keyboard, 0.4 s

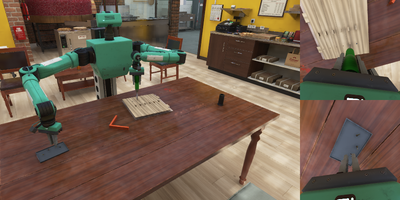R -520 699 868, 0 100 0, -98 0 19, 12. L -96 574 1438, 0 100 0, -100 0 -7, 37. Base. Camera 747, 0 45 89, 100 -1 0

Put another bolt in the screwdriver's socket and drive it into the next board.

L> d1 f1 w1 x37
